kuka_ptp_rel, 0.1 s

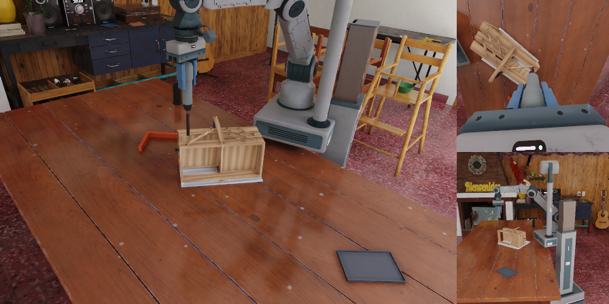R joints -93 40 -41 61 25 87 67, 247 573 357, 0 0 -100, 15 99 0, 34. Torso joints 504. Base. Camera -252 1337 679, 36 -77 -52, -89 -45 4

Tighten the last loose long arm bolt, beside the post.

PTP_REL {A1 -1.17, A2 -2.04, A3 -0.40, A4 3.40, A5 -0.87, A6 -1.38, A7 -0.48}
GRIP(0.1)
